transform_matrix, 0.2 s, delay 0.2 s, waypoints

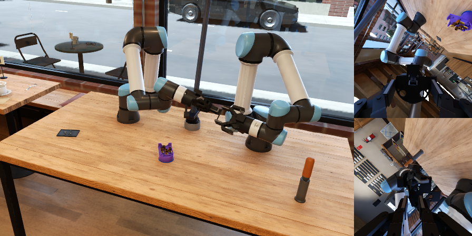R 391 207 1083, -2 96 -28, -66 -22 -72, 22. L 379 247 1056, -21 -97 10, 74 -22 -64, 68. Camera 1699 484 1664, -85 -30 -43, -35 94 4
right matrix: 0.752 -0.659 -0.015 0.391 -0.176 -0.223 0.959 0.207 -0.636 -0.718 -0.284 1.083; gripper: 0.022
left matrix: -0.642 0.738 -0.207 0.379 0.061 -0.221 -0.973 0.247 -0.765 -0.637 0.097 1.056; gripper: 0.068

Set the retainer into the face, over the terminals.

right matrix: 0.753 -0.658 -0.026 0.391 -0.170 -0.232 0.958 0.211 -0.636 -0.717 -0.286 1.082
left matrix: -0.641 0.738 -0.208 0.379 0.060 -0.222 -0.973 0.247 -0.765 -0.637 0.098 1.055; gripper: 0.060
